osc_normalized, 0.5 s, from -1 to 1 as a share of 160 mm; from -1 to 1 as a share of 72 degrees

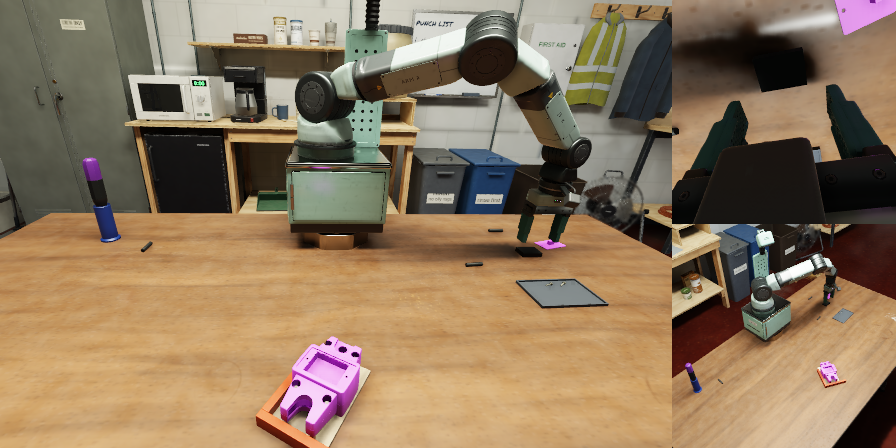R 134 522 822, -1 0 -100, -1 100 0, 76. Camera 877 -56 1187, -91 6 -41, 5 100 3

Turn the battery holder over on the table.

[-0.060, 0.000, -0.105, -0.002, 0.394, 0.002, -0.68]
